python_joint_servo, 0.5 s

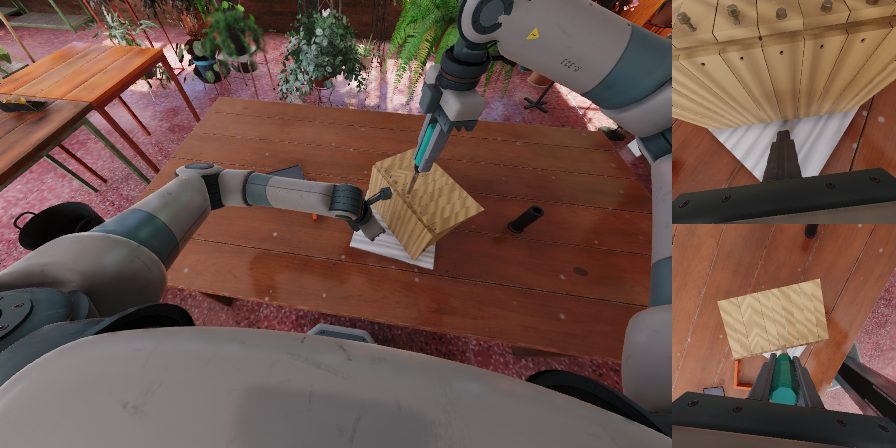R joints 90 32 -73 113 -83 105 -24, 532 -123 302, 0 0 -100, -96 -26 0, 28. L joints 60 22 -90 116 40 -68 43, 512 -73 22, 30 -42 -86, -81 -58 0, 0. Torso joints 701. Base. Camera 122 10 652, 52 8 -85, 15 -99 0
right.servo_j([1.579, 0.556, -1.279, 1.967, -1.453, 1.840, -0.411])
right.gripper.move(0.028)
left.servo_j([1.042, 0.390, -1.568, 2.026, 0.689, -1.195, 0.743])
left.gripper.move(0.000)
torso.move(0.701)
base.move(0.000, 0.000, 0.000)

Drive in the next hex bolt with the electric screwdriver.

right.servo_j([1.661, 0.528, -1.387, 1.886, -1.428, 1.762, -0.459])
right.gripper.move(0.000)
left.servo_j([1.041, 0.387, -1.570, 2.017, 0.697, -1.199, 0.740])
torso.move(0.694)
